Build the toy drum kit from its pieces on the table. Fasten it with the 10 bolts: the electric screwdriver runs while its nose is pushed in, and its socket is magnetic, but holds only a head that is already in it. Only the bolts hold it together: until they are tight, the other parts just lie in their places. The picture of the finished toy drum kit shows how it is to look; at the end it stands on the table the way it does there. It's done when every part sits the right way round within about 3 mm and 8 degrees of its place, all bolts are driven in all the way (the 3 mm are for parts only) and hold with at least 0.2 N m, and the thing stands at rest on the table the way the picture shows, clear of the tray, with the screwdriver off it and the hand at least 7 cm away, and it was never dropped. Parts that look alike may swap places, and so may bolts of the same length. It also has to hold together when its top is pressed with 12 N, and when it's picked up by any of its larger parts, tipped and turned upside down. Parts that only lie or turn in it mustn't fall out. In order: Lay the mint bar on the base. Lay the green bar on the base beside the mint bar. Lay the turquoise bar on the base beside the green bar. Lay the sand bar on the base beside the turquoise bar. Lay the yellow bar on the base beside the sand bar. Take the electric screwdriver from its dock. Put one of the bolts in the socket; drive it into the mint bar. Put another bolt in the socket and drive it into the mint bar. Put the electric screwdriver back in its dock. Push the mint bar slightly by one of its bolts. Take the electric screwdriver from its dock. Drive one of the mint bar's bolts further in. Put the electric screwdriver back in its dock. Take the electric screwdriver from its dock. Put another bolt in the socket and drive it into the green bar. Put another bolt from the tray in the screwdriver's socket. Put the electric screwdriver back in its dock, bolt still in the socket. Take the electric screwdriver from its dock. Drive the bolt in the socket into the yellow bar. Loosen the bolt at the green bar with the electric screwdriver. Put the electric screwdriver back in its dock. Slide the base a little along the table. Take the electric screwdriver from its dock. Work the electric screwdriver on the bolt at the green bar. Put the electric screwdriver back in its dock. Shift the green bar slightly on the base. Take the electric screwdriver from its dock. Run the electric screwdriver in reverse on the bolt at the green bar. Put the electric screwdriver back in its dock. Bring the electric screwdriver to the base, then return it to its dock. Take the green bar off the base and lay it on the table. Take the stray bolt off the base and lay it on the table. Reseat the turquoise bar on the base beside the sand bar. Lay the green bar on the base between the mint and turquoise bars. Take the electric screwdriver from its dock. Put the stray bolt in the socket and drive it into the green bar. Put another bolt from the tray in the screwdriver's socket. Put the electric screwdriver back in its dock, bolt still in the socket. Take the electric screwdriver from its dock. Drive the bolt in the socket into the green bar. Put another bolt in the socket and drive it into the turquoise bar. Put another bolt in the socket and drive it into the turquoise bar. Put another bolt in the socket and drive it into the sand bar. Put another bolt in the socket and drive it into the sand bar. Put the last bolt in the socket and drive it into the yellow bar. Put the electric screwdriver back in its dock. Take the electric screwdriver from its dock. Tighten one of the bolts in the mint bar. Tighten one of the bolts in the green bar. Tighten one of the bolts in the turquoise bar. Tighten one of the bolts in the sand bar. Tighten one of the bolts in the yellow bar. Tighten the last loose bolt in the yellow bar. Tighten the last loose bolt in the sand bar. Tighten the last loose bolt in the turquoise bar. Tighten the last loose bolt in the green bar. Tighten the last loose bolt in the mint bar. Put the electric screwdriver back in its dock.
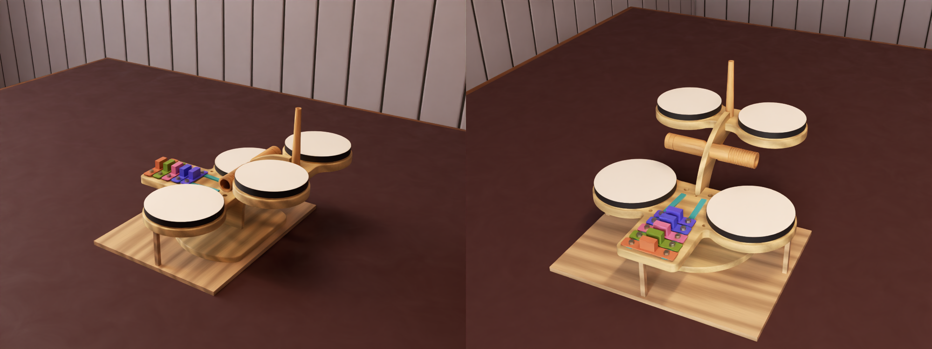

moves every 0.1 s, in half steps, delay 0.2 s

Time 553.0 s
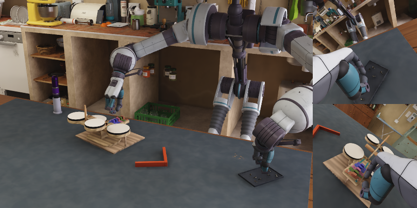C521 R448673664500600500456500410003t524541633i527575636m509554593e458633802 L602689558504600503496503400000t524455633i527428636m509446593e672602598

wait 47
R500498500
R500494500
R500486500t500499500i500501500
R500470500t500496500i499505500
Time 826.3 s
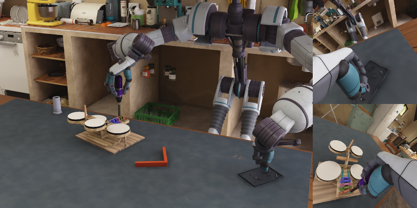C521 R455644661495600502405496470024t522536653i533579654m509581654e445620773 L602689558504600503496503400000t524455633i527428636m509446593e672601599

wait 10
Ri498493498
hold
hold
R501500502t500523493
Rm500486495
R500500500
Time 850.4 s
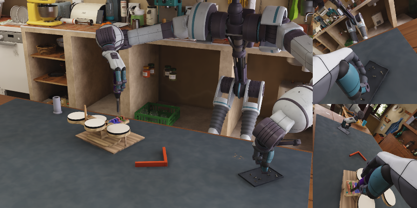C521 R453638661496600497527498404024t522536653i533579654m509582654e446607797 L602689558504600503496503400000t524455633i527428636m509446593e671601599

R502498496498548501500
R501496497498536501500
R500496500498524501500
R500496500
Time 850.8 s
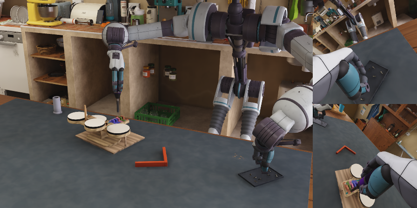C521 R453638660495600497497497400024t522536653i533579654m509582654e446603799 L602689558504600503496503400000t524455633i527428636m509446593e672601599

hold
R500498500500500500500
hold
hold
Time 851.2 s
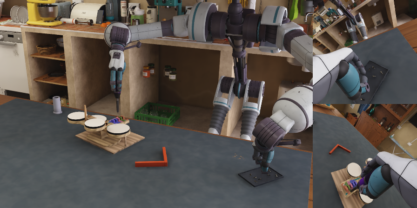C521 R453638660495600497489497401024t522536653i533579654m509582654e446603800 L602689558504600503496503400000t524455633i527428636m509446593e671601599

hold
Ri499493498
hold
hold
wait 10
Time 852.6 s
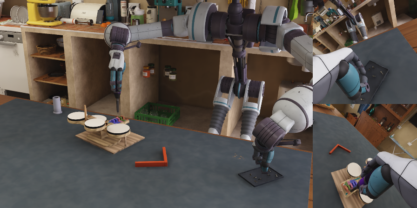C521 R453638660495600497489497401024t522536653i534579654m509582654e446603800 L602689558504600503496503400000t524455633i527428636m509446593e671601599

hold
hold
hold
hold
hold
hold
hold
Rt501522493
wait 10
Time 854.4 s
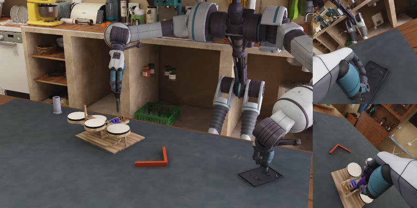C521 R453638660495600497489497401024t522536653i534579654m509582654e446603800 L602689558504600503496503400000t524455633i527428636m509446593e671601599

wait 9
Ri498493498
hold
hold
Rt501523493
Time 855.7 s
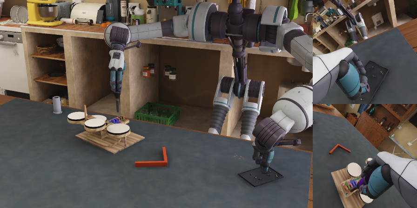C521 R453638660495600497489497401024t522536653i533579654m509582654e446603800 L602689558504600503496503400000t524455633i527428636m509446593e671601599

hold
Rm500485494
hold
hold
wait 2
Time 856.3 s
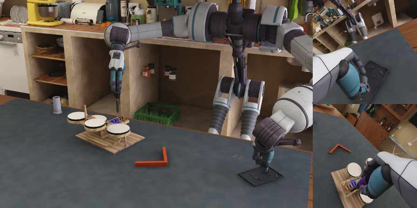C521 R453638660495600497489497401024t522536653i533579654m509582654e446603800 L602689558504600503496503400000t524455633i527428636m509446593e671601599

hold
Rm499486495
hold
Rm500486494
hold
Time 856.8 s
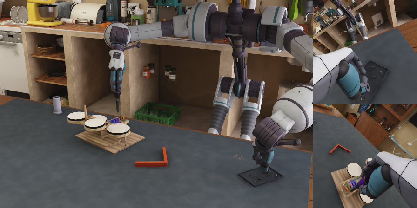C521 R453638660495600497489497401024t522536653i533579654m509582654e446603800 L602689558504600503496503400000t524455633i527428636m509446593e671601599

hold
hold
hold
Rt501522493i499493498
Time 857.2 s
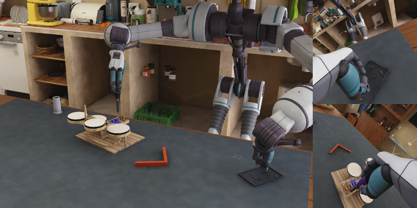C521 R453638660495600497489497401024t522536653i533579654m510582654e446603800 L602689558504600503496503400000t524455633i527428636m509446593e671601599

hold
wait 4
R502500499
R504506500
R504512500
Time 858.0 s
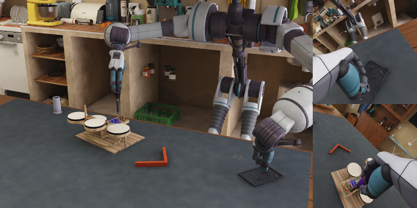C521 R453638660495600497489497401024t522536653i533579654m510582654e446604799 L602689558504600503496503400000t524455633i527428636m509446593e671601599

R504516500
R504514500
R503510501
hold
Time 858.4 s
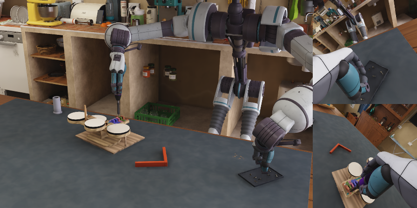C521 R454642660495600497489497401024t522536653i533579654m510582654e447605800 L602689558504600503496503400000t524455633i527428636m509446593e671601599

R500500500
hold
hold
hold
hold
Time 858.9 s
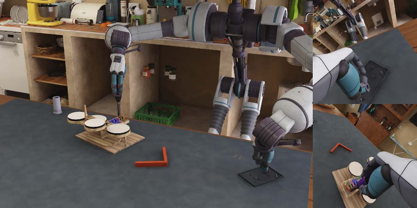C521 R454642660495600497489497401024t522536653i533579654m510582654e447605800 L602689558504600503496503400000t524455633i527428636m509446593e671601599

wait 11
R500500500
R498500501
R498500501
R500500500
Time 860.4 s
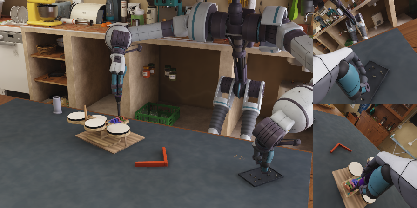C521 R454643660495600497489497401024t522536653i533579654m510582654e447605800 L602689558504600503496503400000t524455633i527428636m509446593e672601599

hold
R500500500
R501500502
R501500502
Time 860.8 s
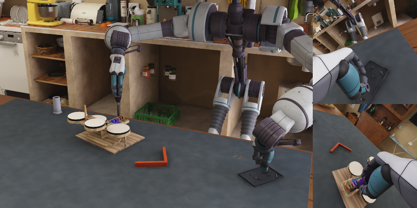C521 R454643660495600497489497401024t522536653i533579654m510582654e447605800 L602689558504600503496503400000t524455633i527428636m509446593e671601599

R501500502
R498500501
R497500499
R499500498
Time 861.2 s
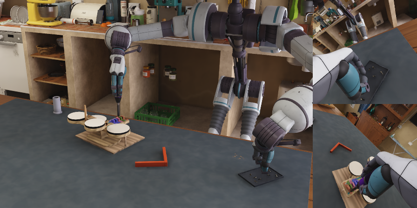C521 R454644660495600497489497401024t522536653i533579654m510582654e447605800 L602689558504600503496503400000t524455633i527428636m509446593e671601599

R501500497
R501500497
R501500497t502522493m499485494
R502500499
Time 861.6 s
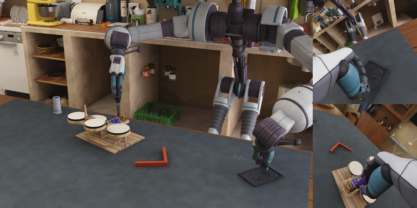C521 R454644660495600497489497401024t522536653i533579654m510582654e447606800 L602689558504600503496503400000t524455633i527428636m509446593e671601599

R503500501
R504500502
Rt501523493
R499500503
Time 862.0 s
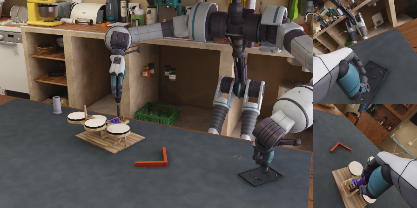C521 R454644660495600497489497401024t522536653i533579654m509582654e447606800 L602689558504600503496503400000t524455633i527428636m509446593e671601599

hold
R498498501
hold
R499500498
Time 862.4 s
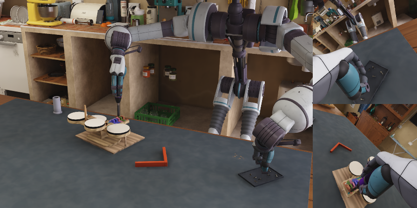C521 R454644660495600497489497401024t522536653i533579654m509582654e447605800 L602689558504600503496503400000t524455633i527428636m509446593e671601599

hold
Rt501522493
hold
hold
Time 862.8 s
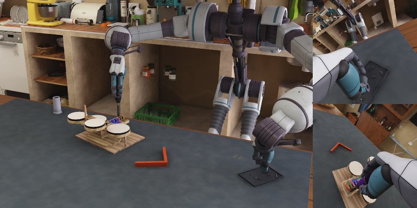C521 R454644660495600497489497401024t522536653i533579654m509582654e447605800 L602689558504600503496503400000t524455633i527428636m509446593e671601599

hold
hold
Rt501523493
hold
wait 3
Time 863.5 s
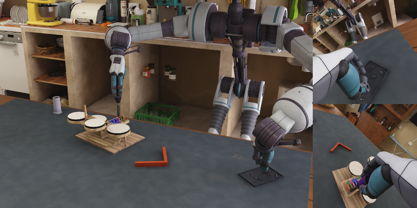C521 R454644660495600497489497401024t522536653i533579654m509582654e447605800 L602689558504600503496503400000t524455633i527428636m509446593e671601599

Rt501522493
hold
hold
R500498500
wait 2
R501500502
R502500503
hold
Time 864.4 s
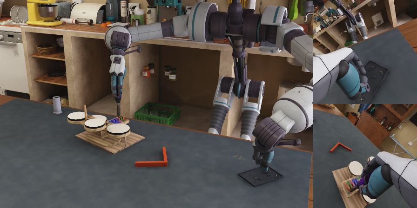C521 R454644660495600497489497401024t522536653i533579654m509582654e447605800 L602689558504600503496503400000t524455633i527428636m509446593e671601599

R501498502
R501498502
R501500502
R502500503
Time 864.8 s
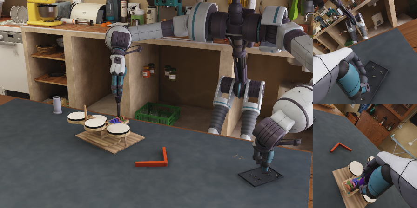C521 R454644660495600497489497401024t522536653i533579654m509582654e447604801 L602689558504600503496503400000t524455633i527428636m509446593e672601599

Rt500523493
R501498502
R501498502
hold
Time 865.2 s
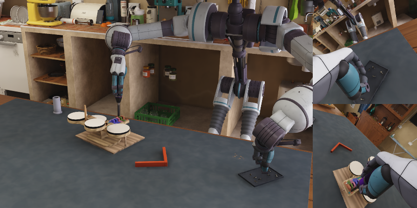C521 R455644661495600497489497401024t522536653i533579654m509582654e447603801 L602689558504600503496503400000t524455633i527428636m509446593e672601599

R501500502
R502500503
hold
R502498503
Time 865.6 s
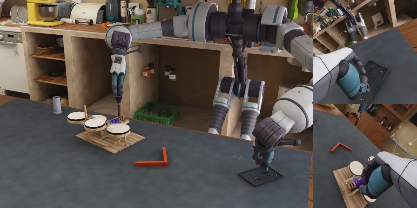C521 R455644661495600497489497401024t522536653i533579654m509582654e447602802 L602689558504600503496503400000t524455633i527428636m509446593e672601599

hold
R502500503t500522493
Ri499494498
hold
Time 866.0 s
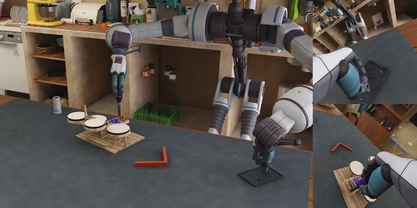C521 R455644661495600497489497401024t522536653i533579654m509581654e447601802 L602689558504600503496503400000t524455633i527428636m509446593e671601599

Rt500523493
hold
Rt501524492i499493498
hold
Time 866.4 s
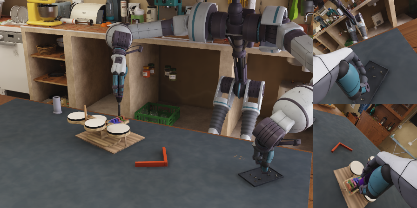C521 R455644662495600497489497401024t522536653i534579654m509582654e447601802 L602689558504600503496503400000t524455633i527428636m509446593e671601599

hold
hold
hold
hold
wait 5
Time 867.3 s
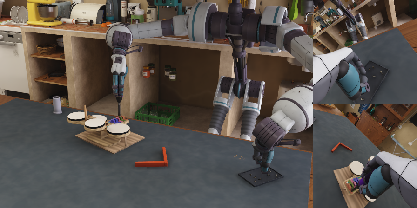C521 R455644662495600497489497401024t522536653i534579654m509582654e447601802 L602689558504600503496503400000t524455633i527428636m509446593e671601599

hold
hold
hold
hold
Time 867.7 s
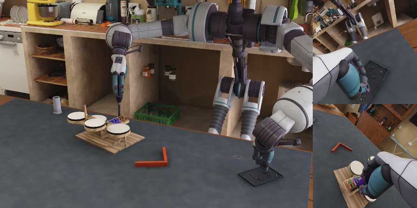C521 R455644662495600497489497401024t522536653i534579654m509582654e447601802 L602689558504600503496503400000t524455633i527428636m509446593e671601599

hold
hold
R500498500
R500494500
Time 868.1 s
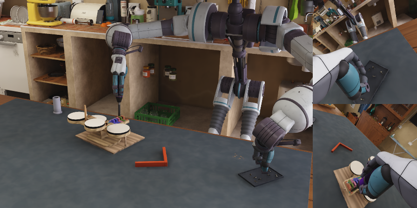C521 R455644662495600497489497401024t522536653i534579654m509582654e447601802 L602689558504600503496503400000t524455633i527428636m509446593e671601599

R500488500
R500480500
R501474502
R501474502
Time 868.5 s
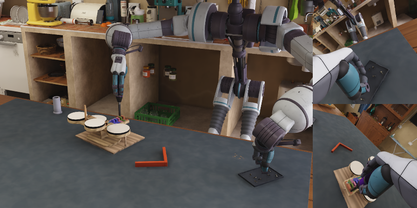C521 R455643662495600497489497401024t522536653i534579654m509582654e447601802 L602689558504600503496503400000t524455633i527428636m509446593e671601599

R500480500
R500488500
R500494500
hold
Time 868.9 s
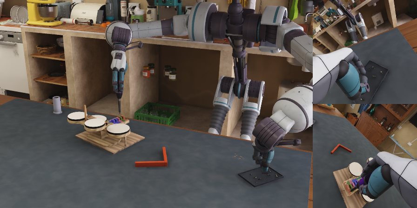C521 R455638662495600497489497401024t522536653i534579654m509582654e446600802 L602689558504600503496503400000t524455633i527428636m509446593e672601599

hold
hold
hold
Rm499485494
hold
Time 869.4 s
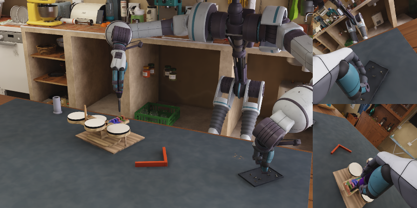C521 R455638662495600497489497401024t522536653i534579654m509582654e446600802 L602689558504600503496503400000t524455633i527428636m509446593e671601599

hold
hold
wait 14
Rt500524492
hold
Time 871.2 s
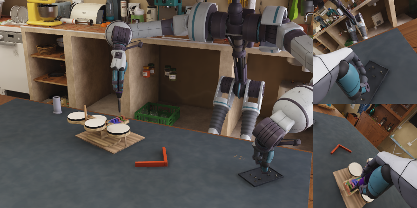C521 R455638662495600497489497401024t522536653i534579654m509582654e446600802 L602689558504600503496503400000t524455633i527428636m509446593e671601599

hold
hold
hold
hold
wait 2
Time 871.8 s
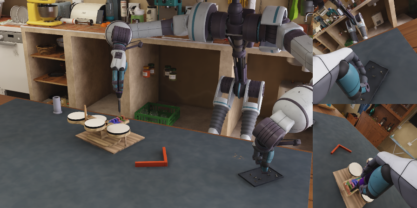C521 R455638662495600497489497401024t522536653i534579654m509582654e446600802 L602689558504600503496503400000t524455633i527428636m509446593e671601599

hold
hold
hold
hold
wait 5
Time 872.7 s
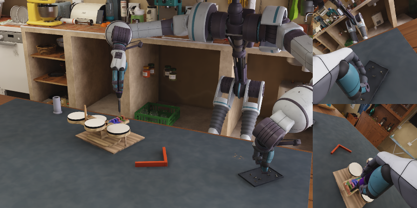C521 R455638662495600497489497401024t522536653i534579654m509582654e446600802 L602689558504600503496503400000t524455633i527428636m509446593e671601599

hold
hold
hold
hold
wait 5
